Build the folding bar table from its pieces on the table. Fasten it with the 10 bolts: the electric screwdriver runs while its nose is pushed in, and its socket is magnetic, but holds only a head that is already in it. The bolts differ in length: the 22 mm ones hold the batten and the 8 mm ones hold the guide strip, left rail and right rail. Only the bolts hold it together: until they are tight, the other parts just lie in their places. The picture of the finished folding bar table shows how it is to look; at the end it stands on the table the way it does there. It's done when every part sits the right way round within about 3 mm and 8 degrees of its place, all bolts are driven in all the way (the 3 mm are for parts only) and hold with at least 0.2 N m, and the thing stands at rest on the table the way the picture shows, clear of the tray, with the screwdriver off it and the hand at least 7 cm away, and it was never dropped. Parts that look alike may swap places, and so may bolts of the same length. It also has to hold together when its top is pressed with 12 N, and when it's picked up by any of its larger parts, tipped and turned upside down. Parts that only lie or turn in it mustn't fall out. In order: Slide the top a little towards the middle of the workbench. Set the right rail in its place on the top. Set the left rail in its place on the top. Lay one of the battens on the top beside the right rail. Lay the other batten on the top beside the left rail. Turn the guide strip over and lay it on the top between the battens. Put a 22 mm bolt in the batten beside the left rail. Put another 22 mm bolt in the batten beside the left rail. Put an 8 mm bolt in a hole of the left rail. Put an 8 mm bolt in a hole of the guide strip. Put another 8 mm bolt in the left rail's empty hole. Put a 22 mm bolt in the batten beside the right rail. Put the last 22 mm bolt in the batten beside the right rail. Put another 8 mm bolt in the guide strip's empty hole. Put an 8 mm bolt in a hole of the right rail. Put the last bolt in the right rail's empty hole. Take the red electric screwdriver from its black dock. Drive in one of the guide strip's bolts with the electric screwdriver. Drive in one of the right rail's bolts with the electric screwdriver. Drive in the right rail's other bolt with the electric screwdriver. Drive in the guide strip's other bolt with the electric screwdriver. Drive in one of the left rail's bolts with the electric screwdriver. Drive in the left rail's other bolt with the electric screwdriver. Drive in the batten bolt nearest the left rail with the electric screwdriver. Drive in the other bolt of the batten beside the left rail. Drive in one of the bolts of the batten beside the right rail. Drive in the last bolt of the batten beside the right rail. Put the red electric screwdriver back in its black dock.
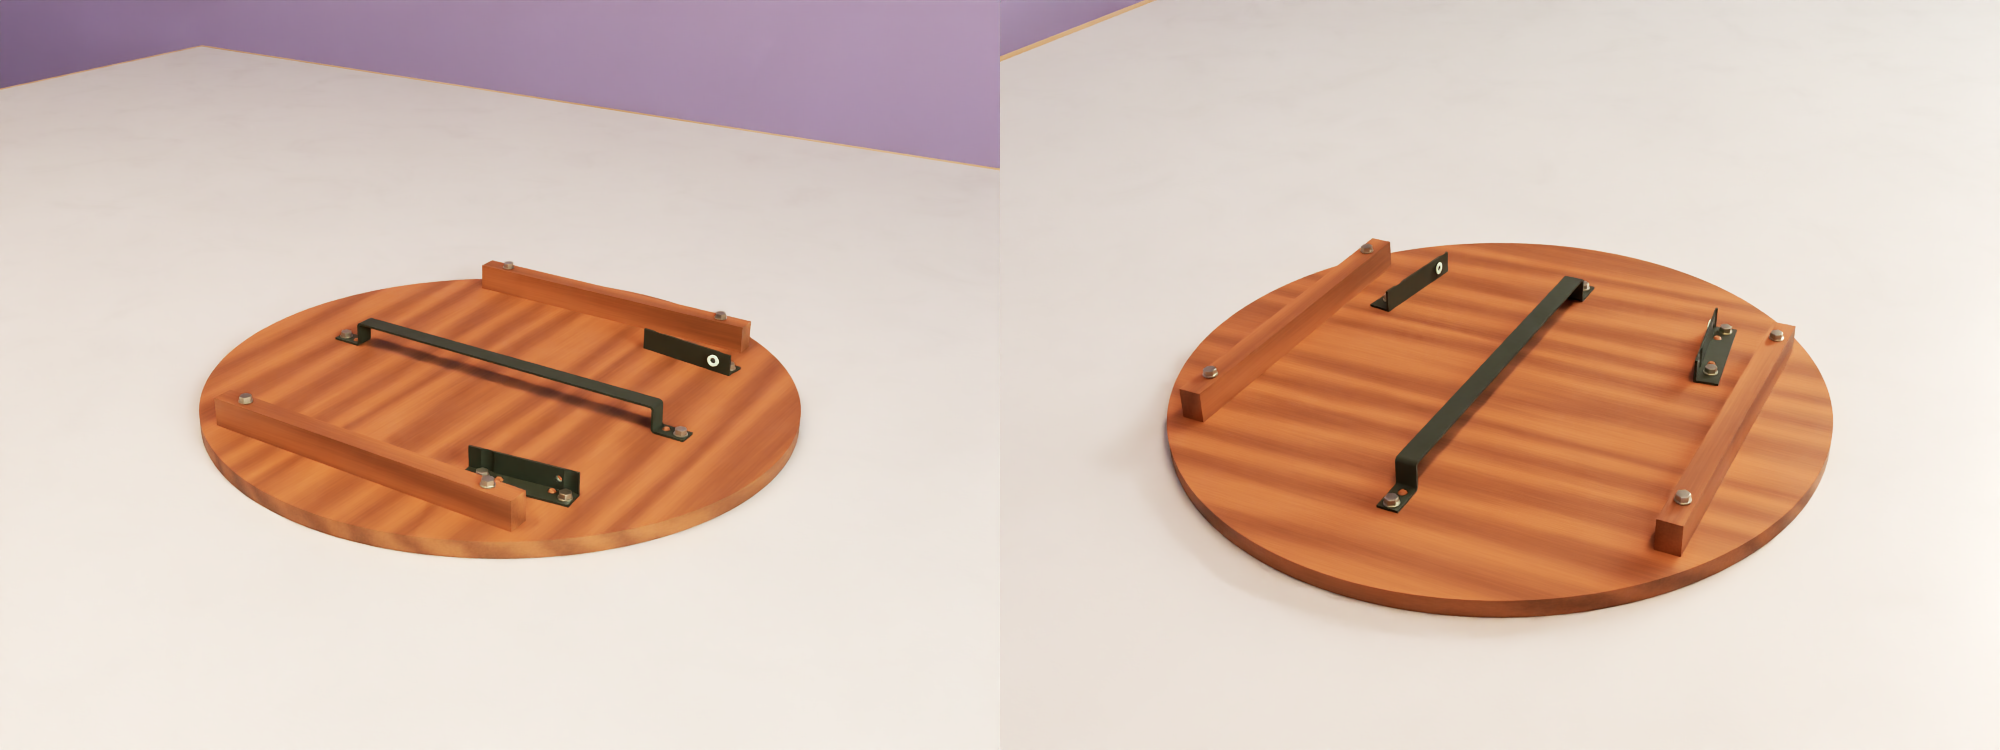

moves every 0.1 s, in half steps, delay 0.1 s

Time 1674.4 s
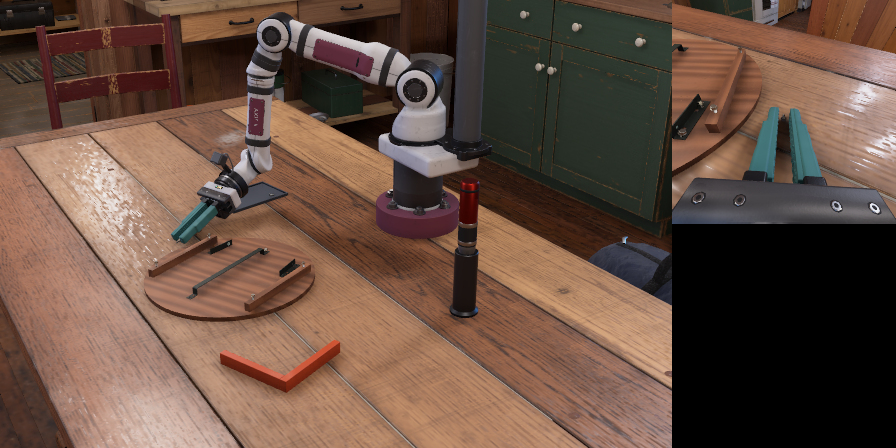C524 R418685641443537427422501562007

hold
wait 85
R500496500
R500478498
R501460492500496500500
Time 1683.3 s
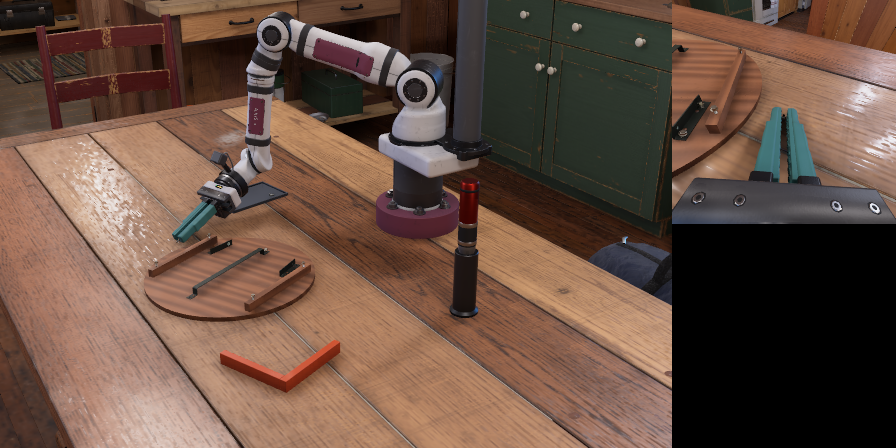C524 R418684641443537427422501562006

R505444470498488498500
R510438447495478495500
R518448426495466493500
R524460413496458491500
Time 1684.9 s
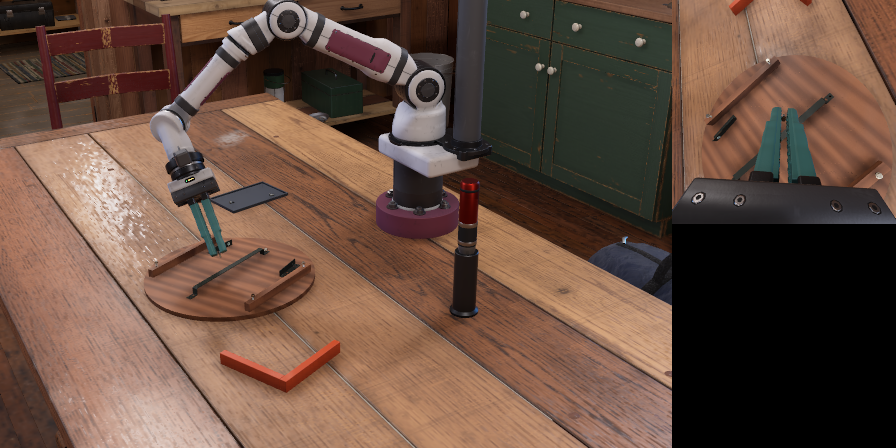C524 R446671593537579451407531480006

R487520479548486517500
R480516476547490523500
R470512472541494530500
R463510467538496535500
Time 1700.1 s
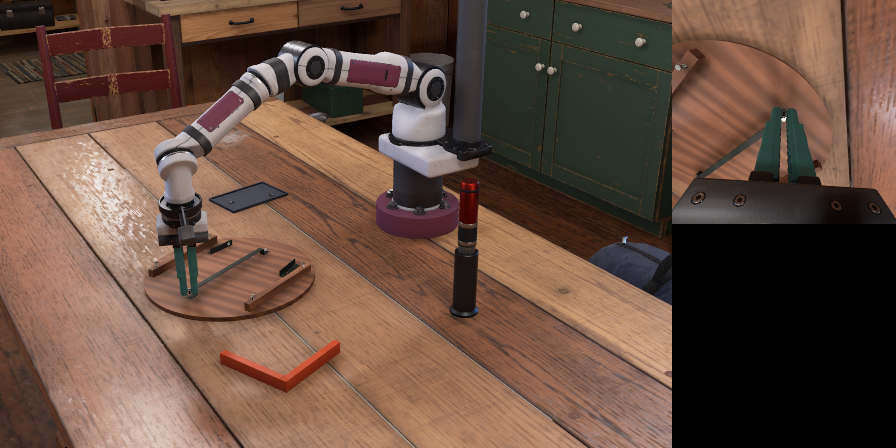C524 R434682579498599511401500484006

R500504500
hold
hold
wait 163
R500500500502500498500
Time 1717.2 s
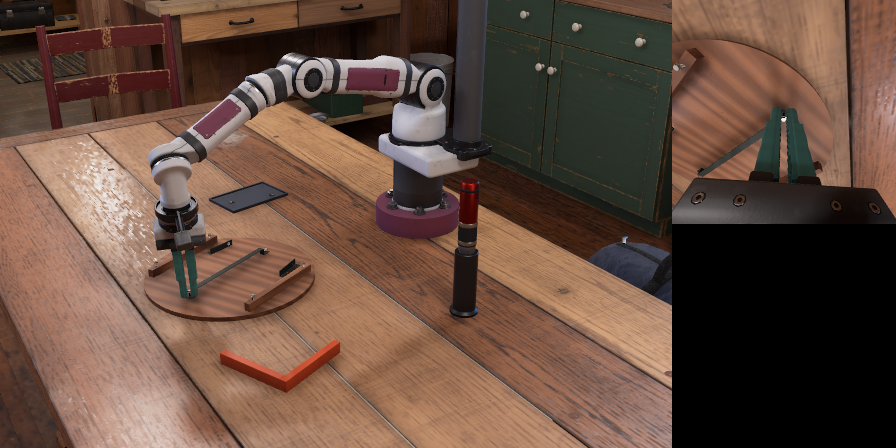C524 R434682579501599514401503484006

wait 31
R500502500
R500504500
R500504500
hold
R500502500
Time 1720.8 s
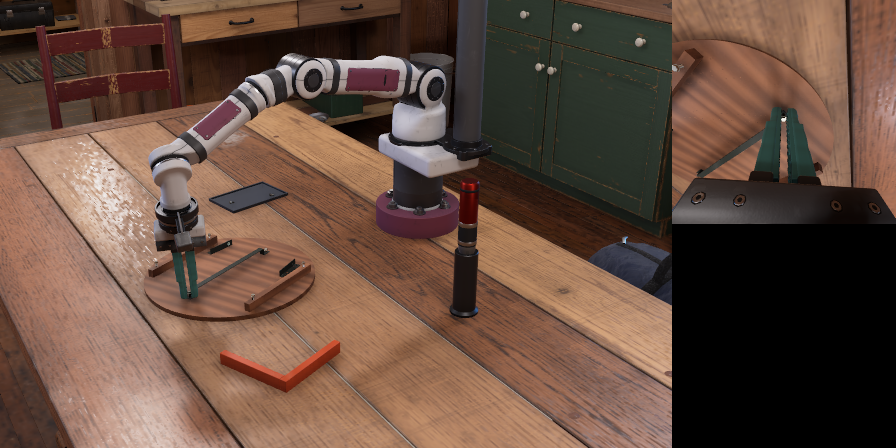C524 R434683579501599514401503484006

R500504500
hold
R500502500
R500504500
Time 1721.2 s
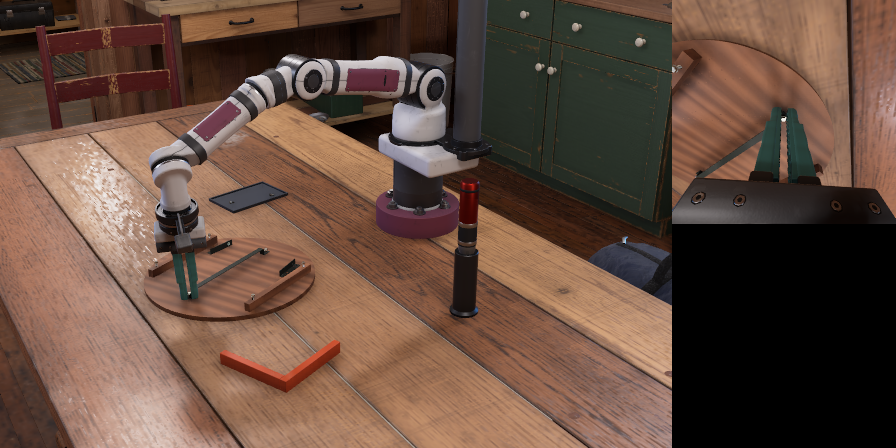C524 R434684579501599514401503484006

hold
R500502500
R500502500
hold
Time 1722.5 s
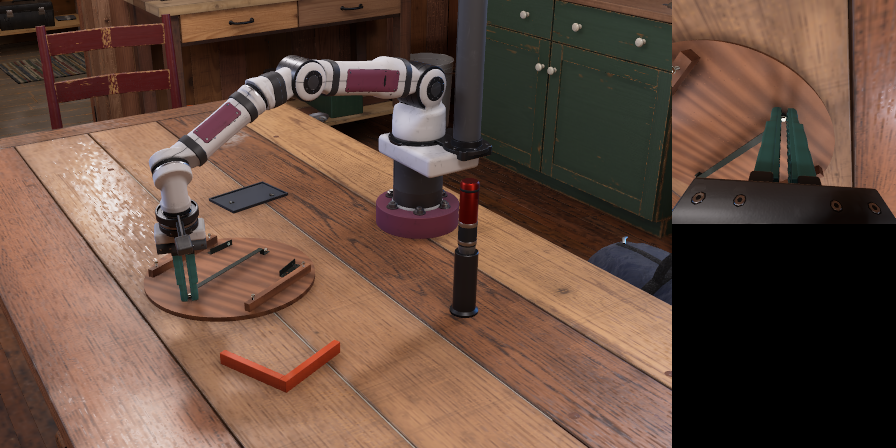C524 R434684579501599514401503484006

hold
hold
hold
hold
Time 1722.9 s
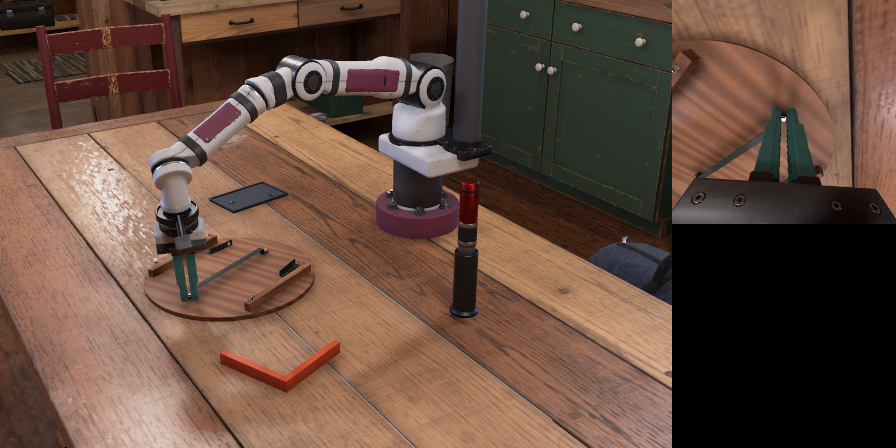C524 R434684579501599514401503484006

hold
hold
hold
hold
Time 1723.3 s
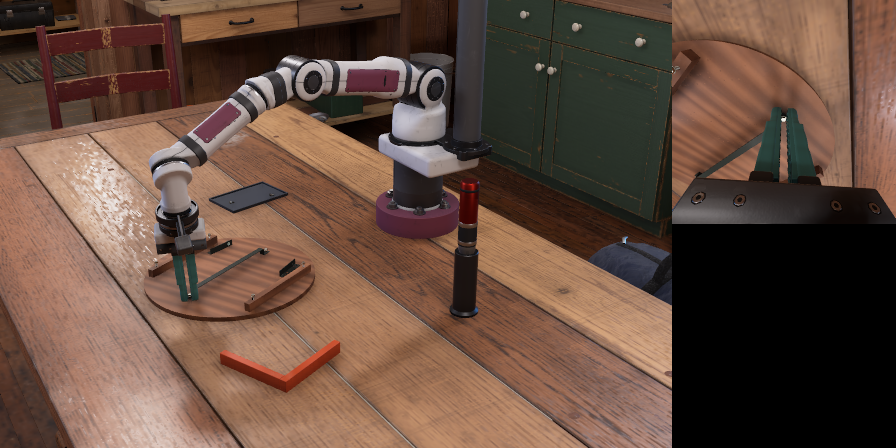C524 R434684579501599514401503484006

hold
hold
hold
hold
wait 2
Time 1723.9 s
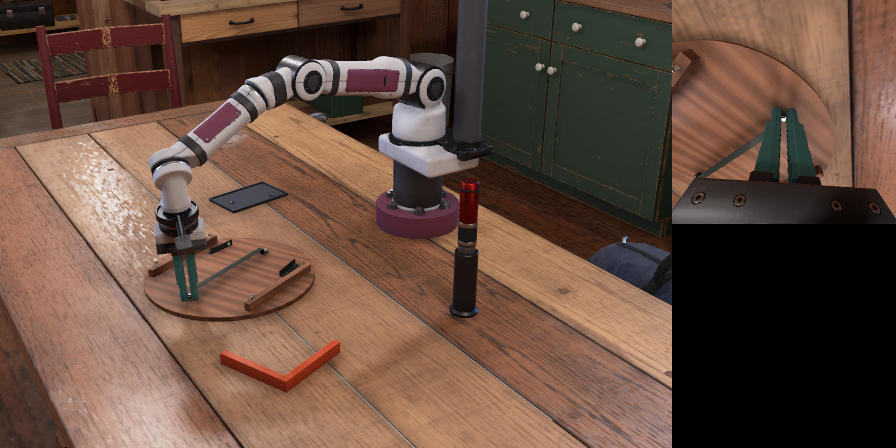C524 R434684579501599514401503484006

hold
hold
hold
hold
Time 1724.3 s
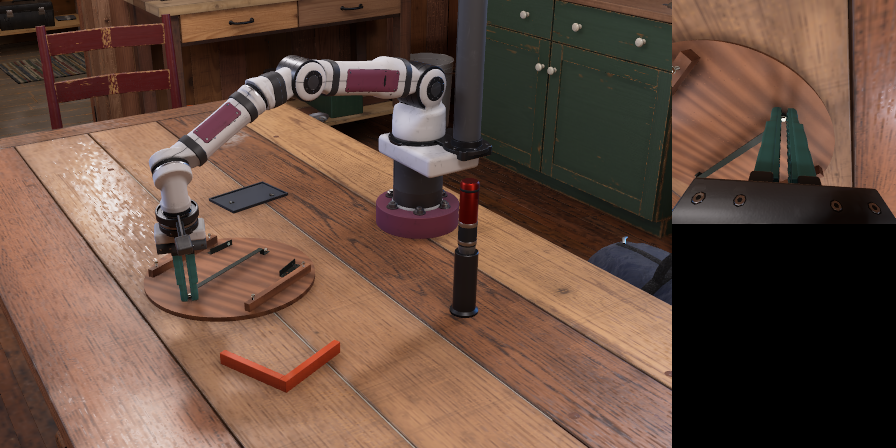C524 R434684579501599514401503484006

hold
hold
hold
hold
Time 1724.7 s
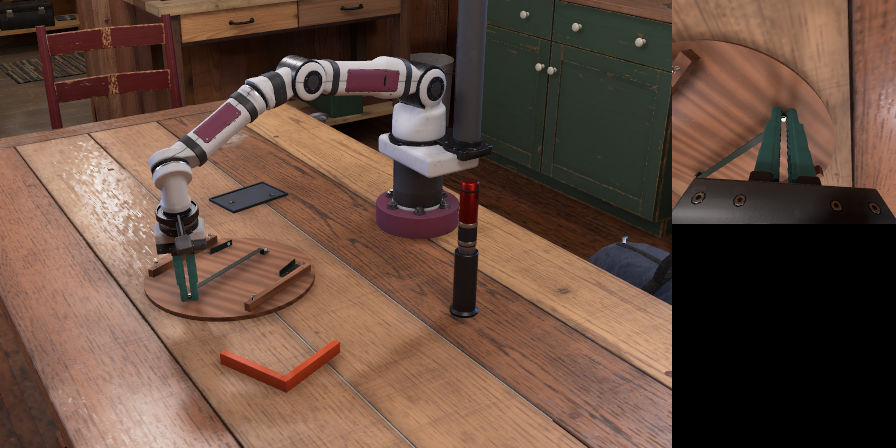C524 R434684579501599514401503484006

R500500500500500500509
hold
hold
hold
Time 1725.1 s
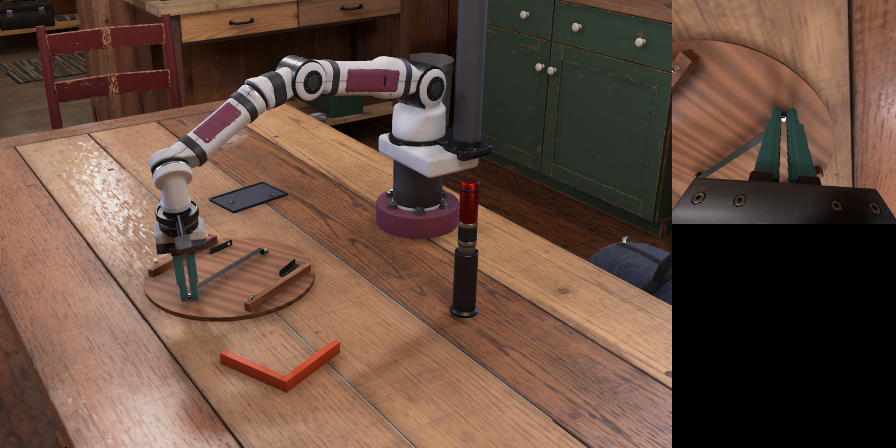C524 R434684579501599514401503484006

R500500500500500500514
R500500500500500500505
R500500500500500500497
hold
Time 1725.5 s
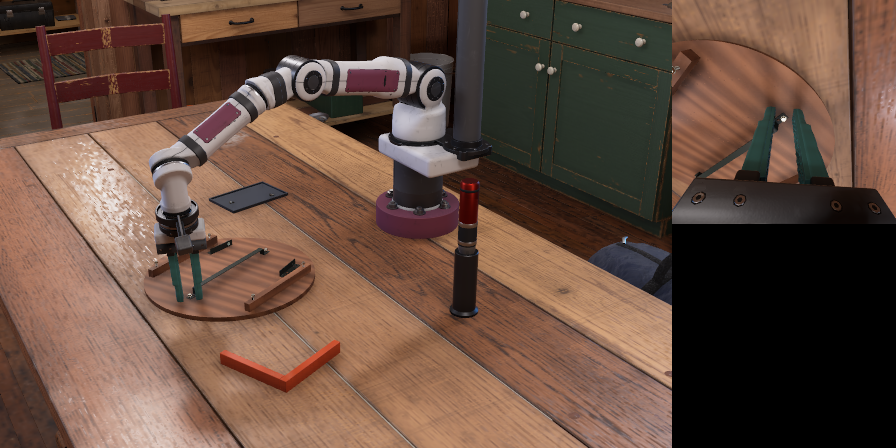C524 R434684579501599514401503484021

hold
hold
R500500500500500500497
hold
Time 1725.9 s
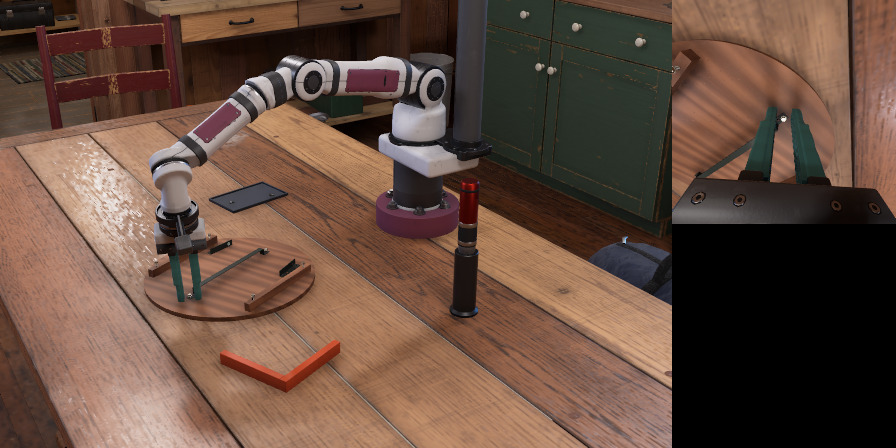C524 R434684579501599514401503484017

hold
R500500500500500500497
hold
hold
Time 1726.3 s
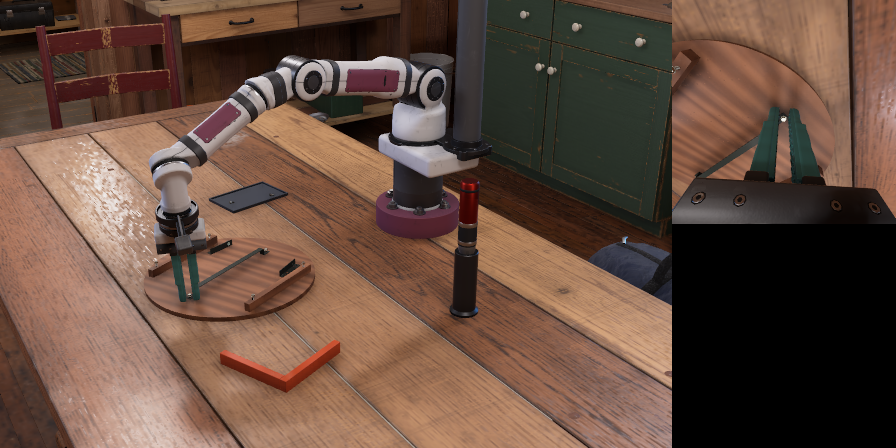C524 R434684579501599514401503484011

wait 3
R500500500500500500504
hold
hold
R500500500500500500497
hold
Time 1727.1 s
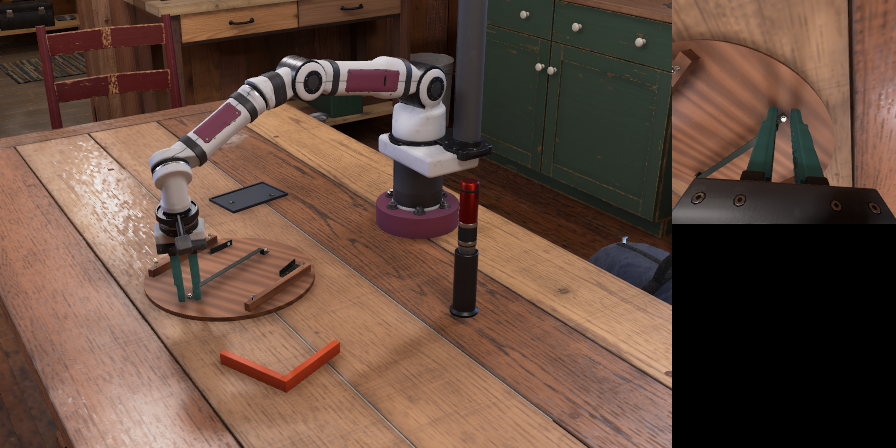C524 R434684579501599514401503484015

hold
R500500500500500500496
hold
hold
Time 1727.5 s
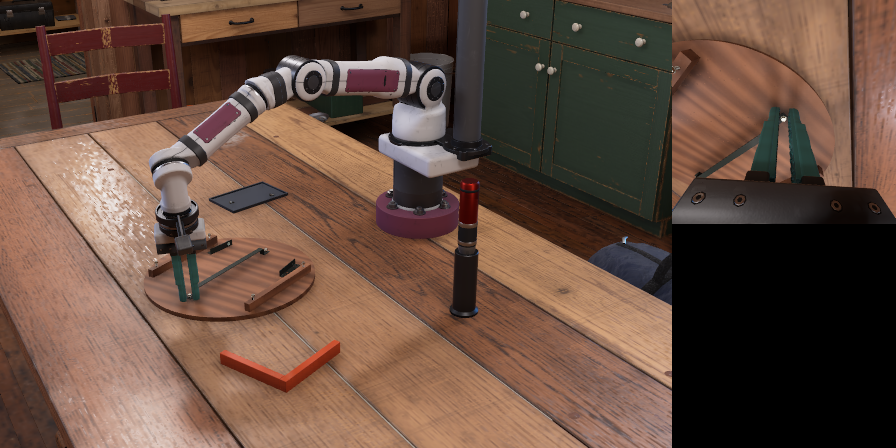C524 R434684579501599514401503484010

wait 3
R500500500500500500505
hold
hold
R500500500500500500497
hold
hold
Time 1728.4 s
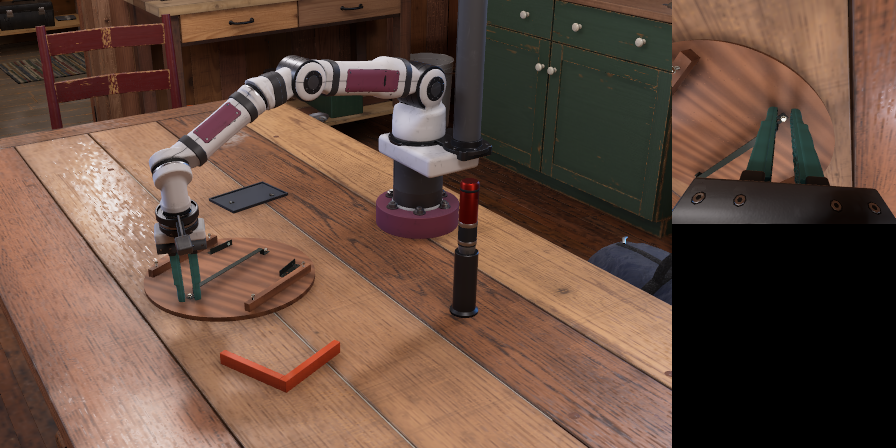C524 R434684579501599514401503484015

hold
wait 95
R500490500
R500472502500498500500
R493460517500490498507
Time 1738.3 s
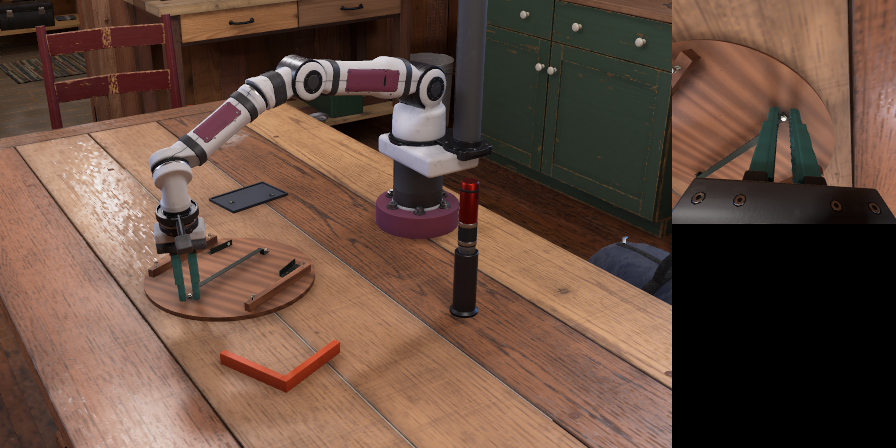C524 R434684579501599514401503484012

R478460545499476496500
R467472567497464491500
R465488583497456491500
R467498592497454491500
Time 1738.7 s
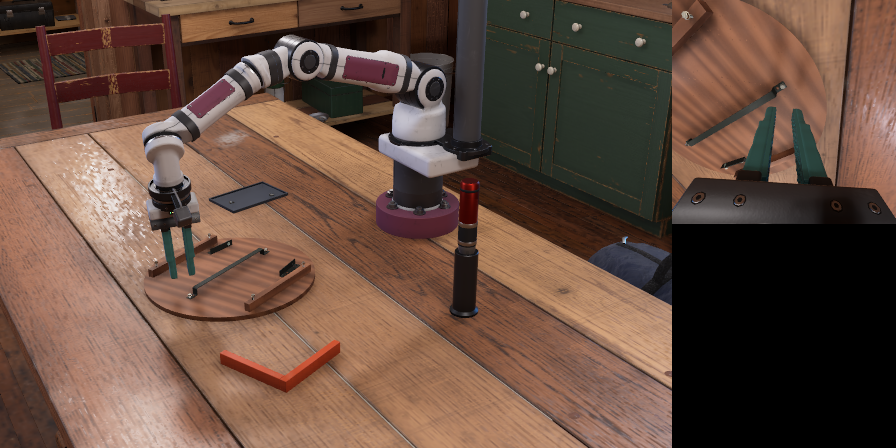C524 R430676588502599513406506467019

R471500592496452491500
R473500595496452491500
R477502593497452493500
R481504596497450493500
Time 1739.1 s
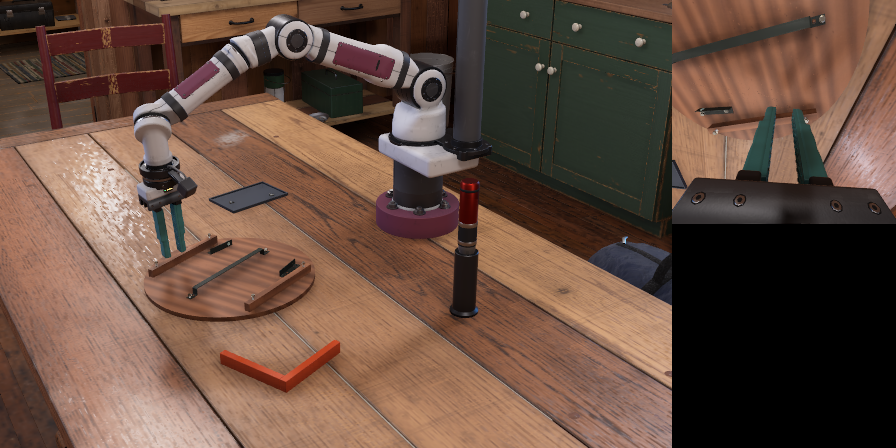C524 R423676608504599510424509435019

R486504597495450495500
R492502598495452495500
R497502597497452495500
R503500598496450497500
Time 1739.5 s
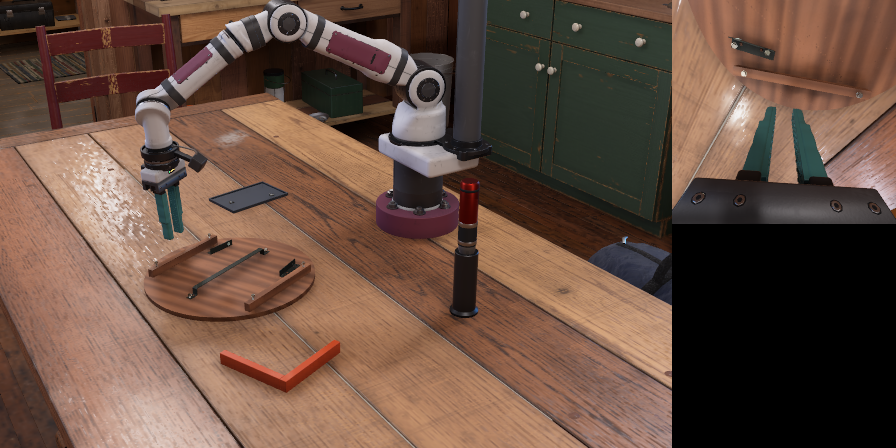C524 R420676629504600506454508412019

R511500596496450497500
R517502595496450497500
R525502596496450499500
R531502595496450499500
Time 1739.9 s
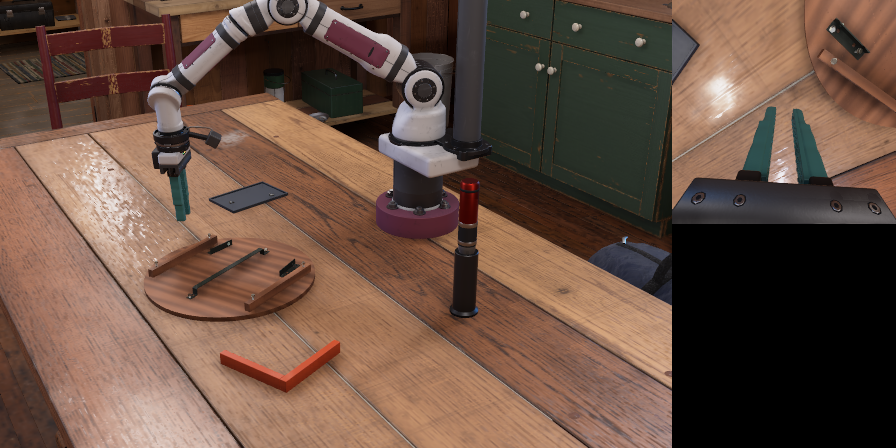C524 R422676651504600503491504401019

R536502592498450500500
R539502588498450500500
R543502585498450502500
R547506578498450502500
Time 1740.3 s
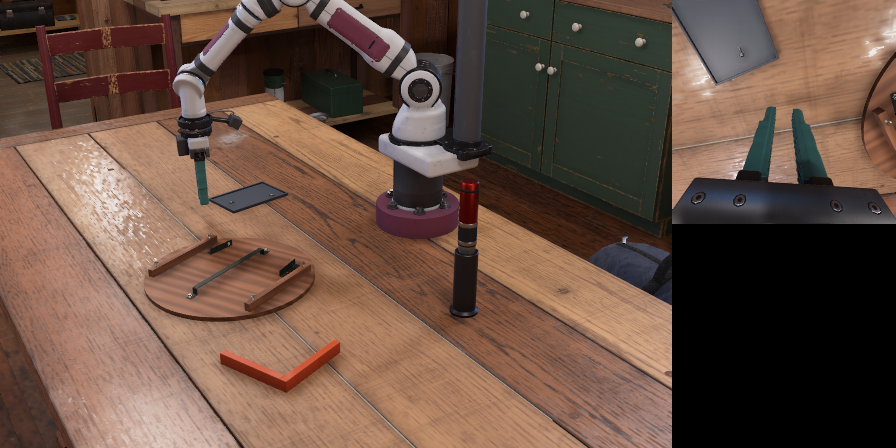C524 R430677671502600501529500404019

R547514567500456500500
R538524550502468500500
R520534526502482500500
R506532509
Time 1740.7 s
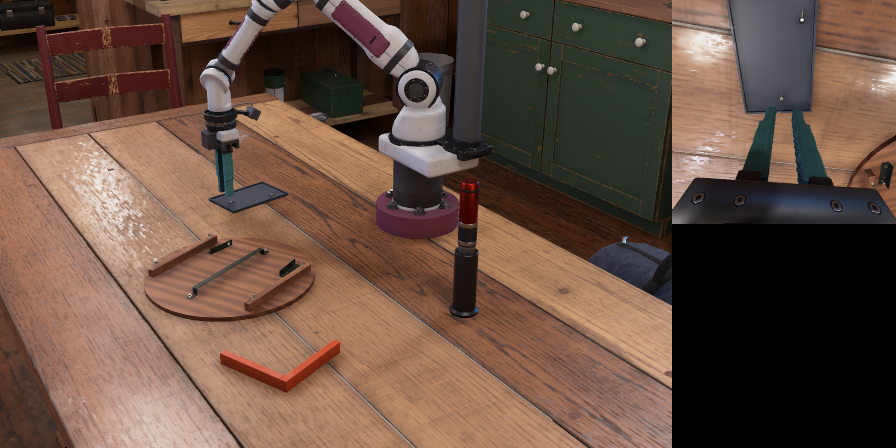C524 R439680686500600499558499418019

R502516502502498500500
hold
R500500500
hold
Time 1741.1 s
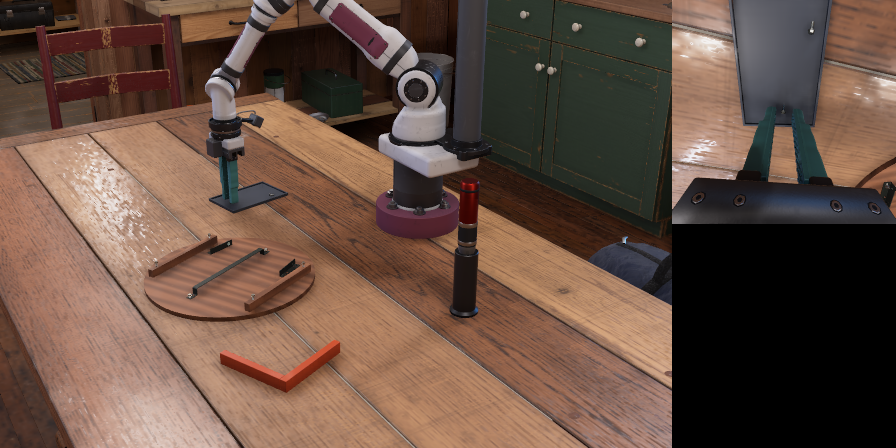C524 R440684687500600500561500420019

hold
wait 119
R500502500500502500494
R502506502
R502510502500502500500
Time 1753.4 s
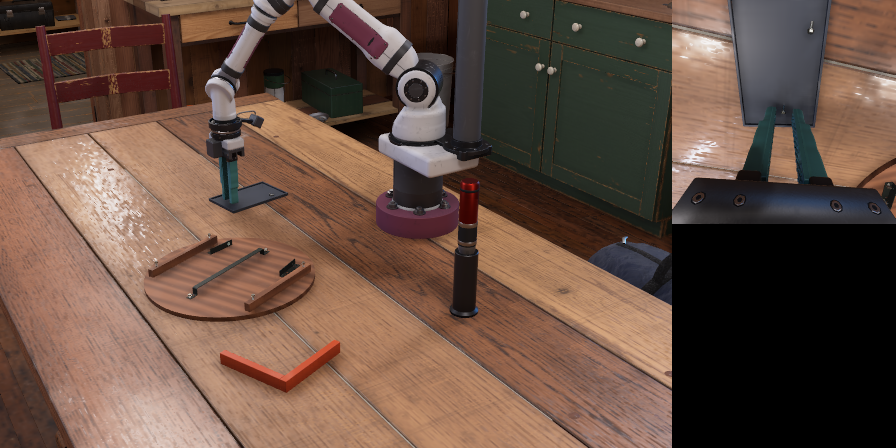C524 R440684687500600500560500420019

R500510502500502500504
R500506500500502500515
hold
hold
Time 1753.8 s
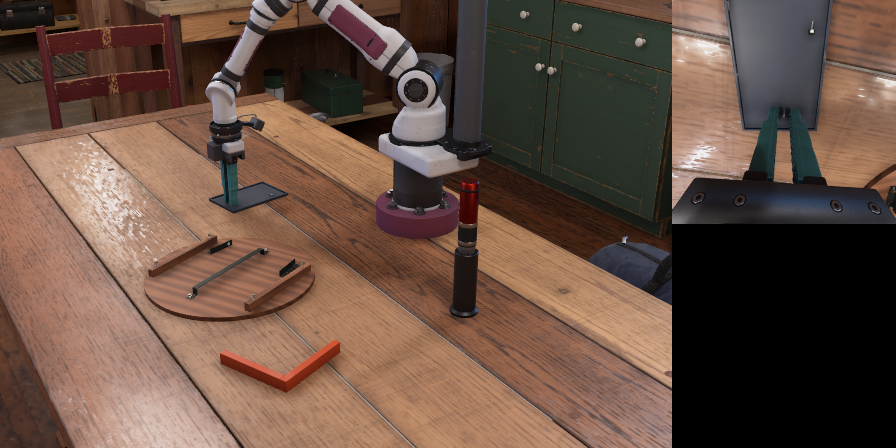C524 R440686688500600500559500419015

R500500500500500500478
hold
hold
hold
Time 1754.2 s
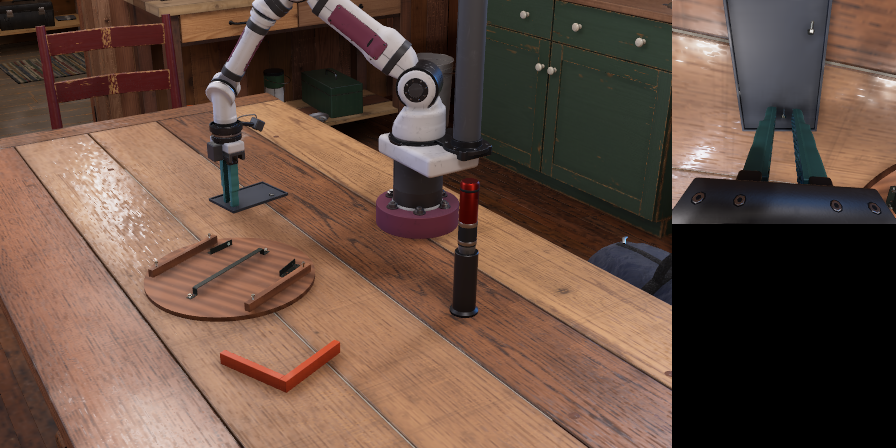C524 R440686688500600500559500419011

hold
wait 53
R500488500
R498466498
R502456488500512500500
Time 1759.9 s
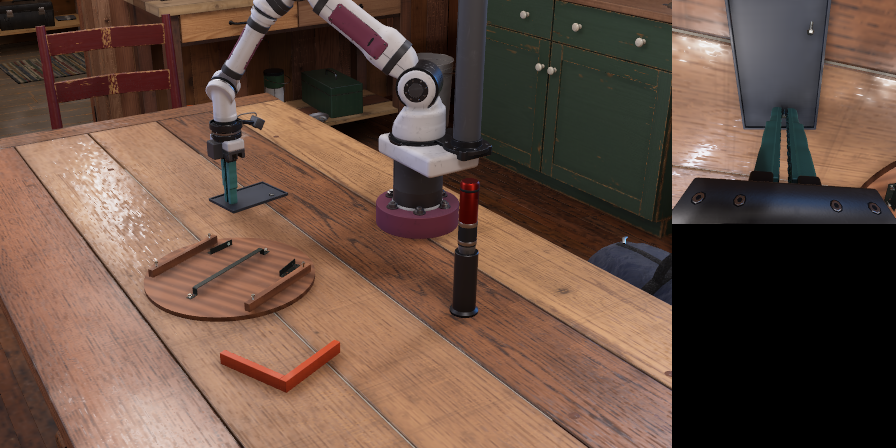C524 R440684688500600500559500419006

R507458473498528498500
R509468459498542498500
R516484448498554500500
R518496444498558500500
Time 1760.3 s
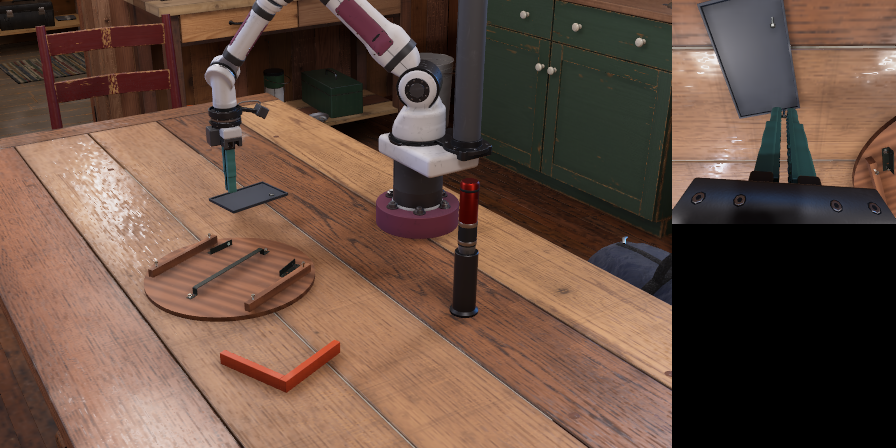C524 R442676681500600500537500407006

R520500445498560500500
R522502447498560500500
R526502448498560500500
R527502450498560498500
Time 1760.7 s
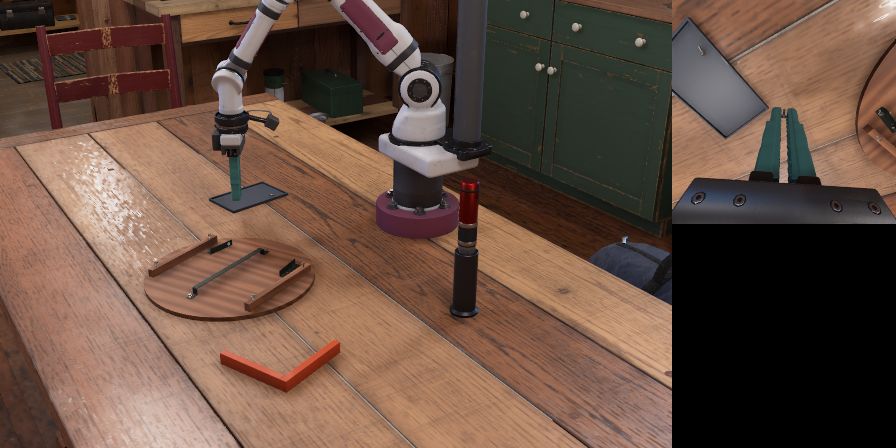C524 R447676668500600500492500400006

R525502450498560500500
R527504452498560500500
R529502454498558500500
R528508460498556500500
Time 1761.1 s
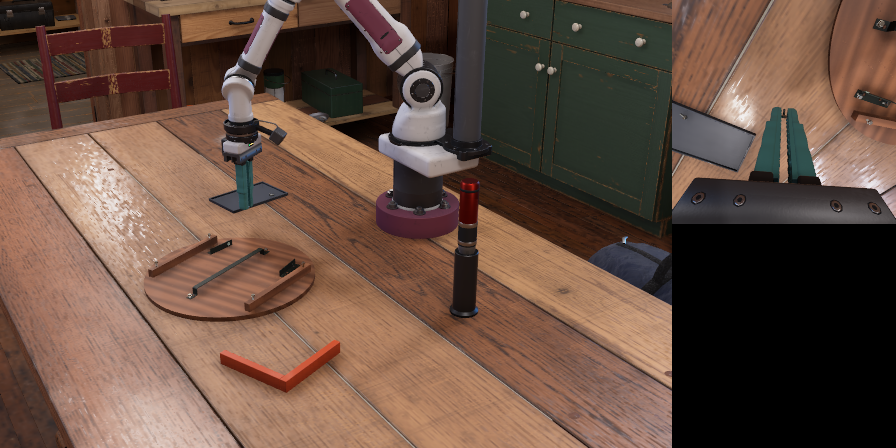C524 R453676658500600500448500414006

R526520466498550500500
R521530475498536500500
R510536488498518500500
R505534495500508500500
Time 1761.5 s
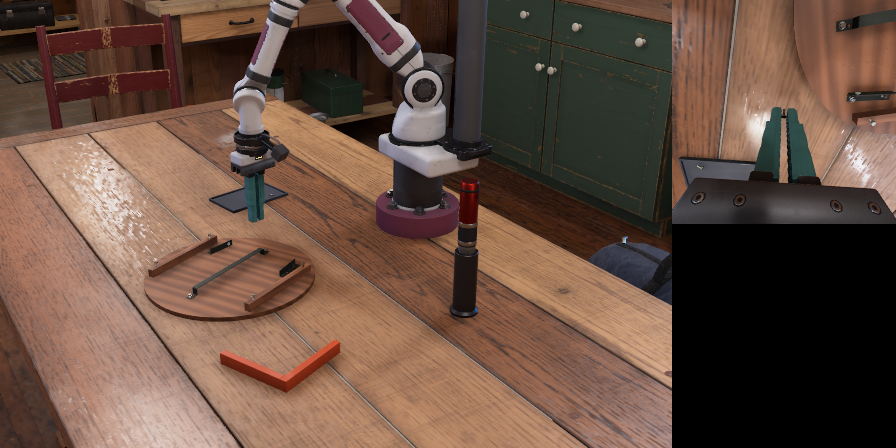C524 R457681651500600500424500435006

R502526498
R500516500
hold
hold
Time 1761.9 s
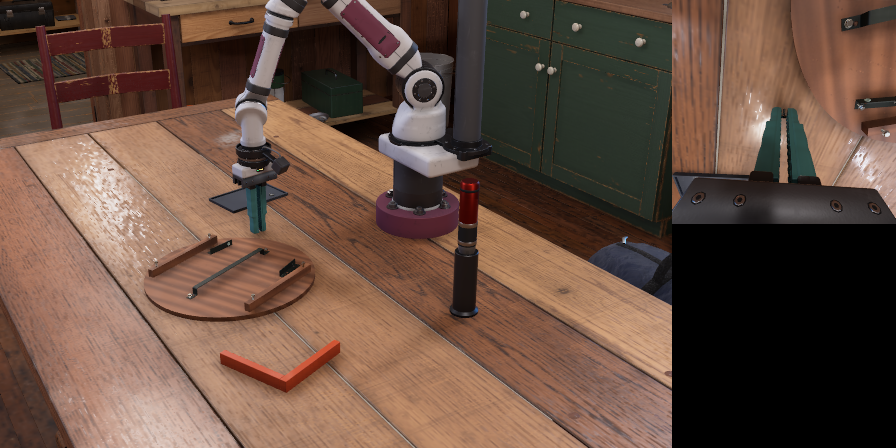C524 R458686651500600500422500437006

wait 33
R500500500500500500514
R500500500500500500513
hold
hold
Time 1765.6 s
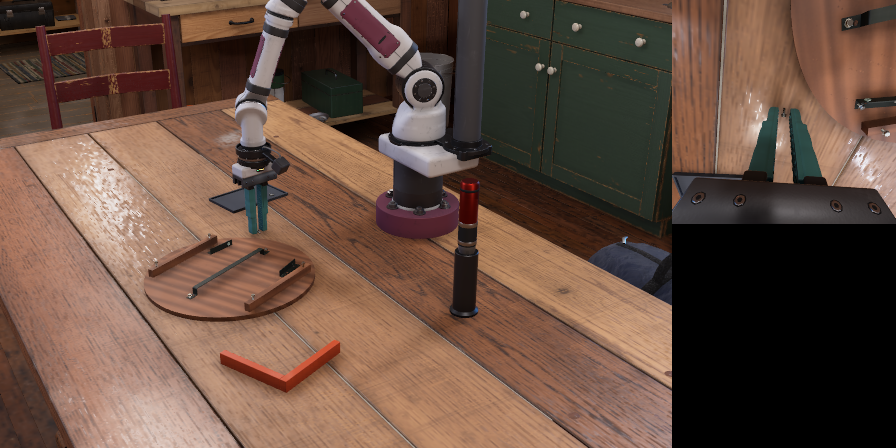C524 R458686651500600500422500437019

R500500500498500500500
R500494500493500495500
R502486500486500487500
R502488498477500480500
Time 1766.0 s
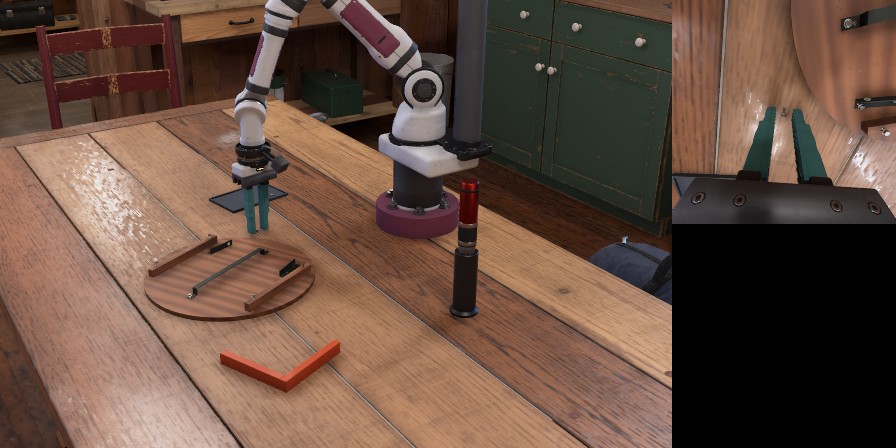C524 R458686651501600498422500437019

R500494498470500474500
R500496498465500471500
R502496498461500469500
R502496498459500468500
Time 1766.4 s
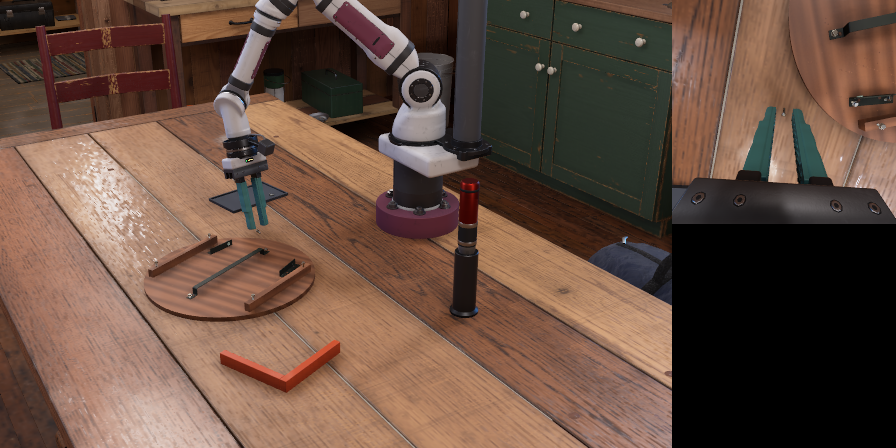C524 R458683651520595477422500437019

R502498498457500468500
R500498500459500466500
R502498500461500467500
R502498500461500469500
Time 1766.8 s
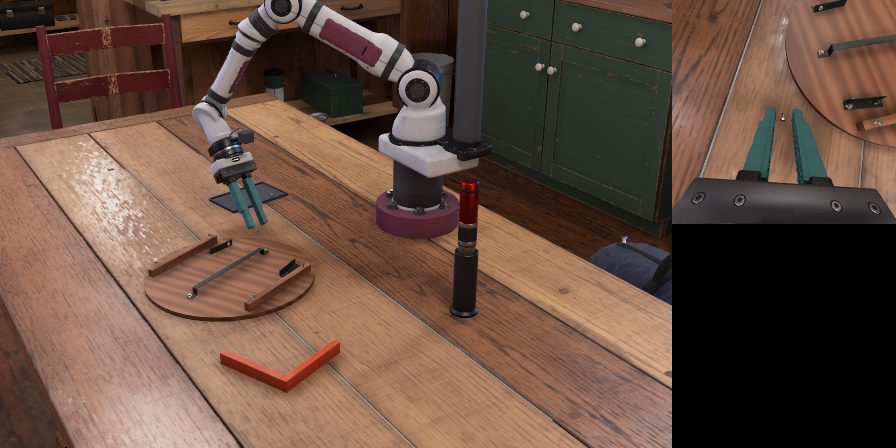C524 R458682650541576449422500437019

R502500500463500471500
R502500498470500474500
R502502498477500480500
R502502498486500489500
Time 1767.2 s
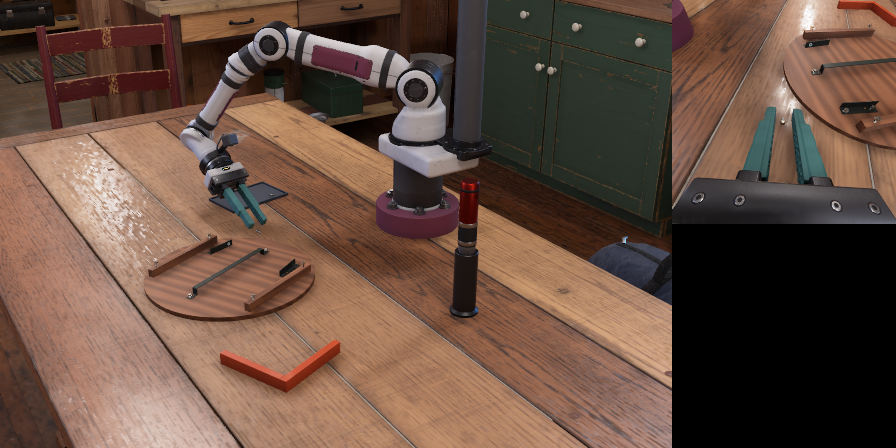C524 R458682651555548432423500437019

hold
R500500500
hold
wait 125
R500500500500500498494
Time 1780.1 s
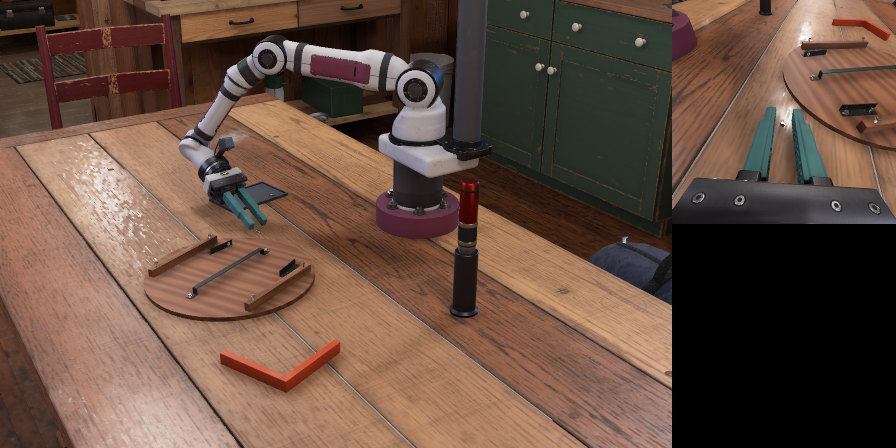C524 R458682650558541430423500437019

R500504500500498498500
R500510500500496498500
R500514500500496498500
R500516500
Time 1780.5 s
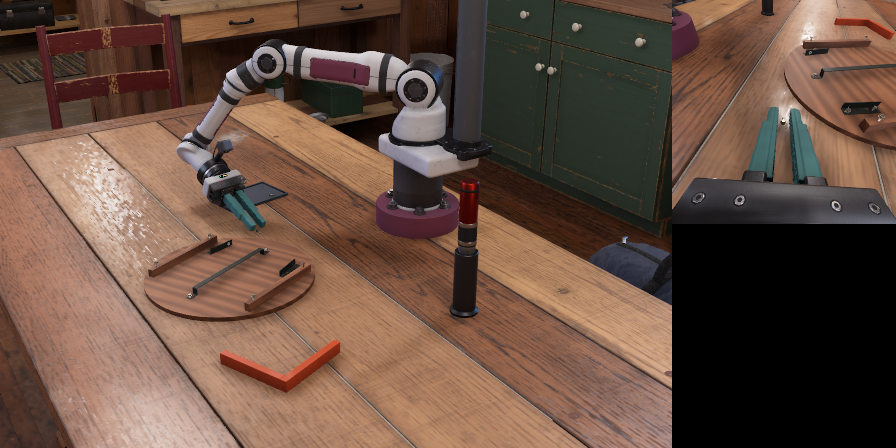C524 R458683650560541431424501435013

R500512500
hold
R500504500500500502487
hold
